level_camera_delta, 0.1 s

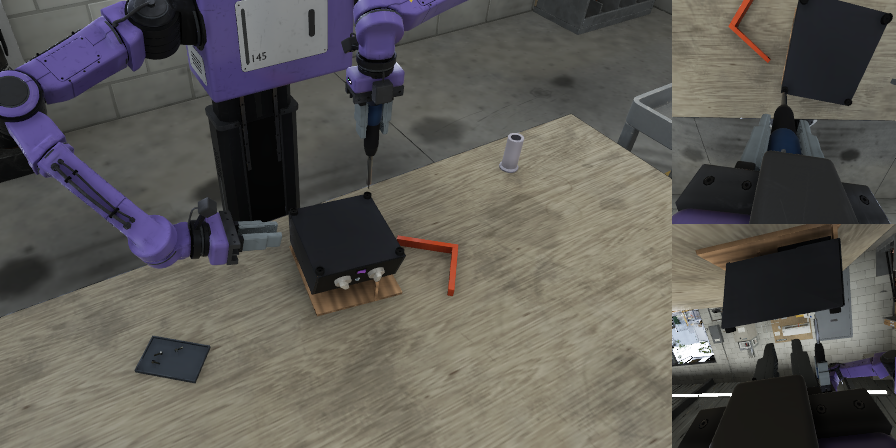R -112 768 797, 92 22 32, -33 0 94, 20. L 74 633 952, 0 100 0, -94 0 -33, 34. Base. Camera 919, 1 68 73, 100 -1 0

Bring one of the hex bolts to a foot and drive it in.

R500500500 L499500500500500500466
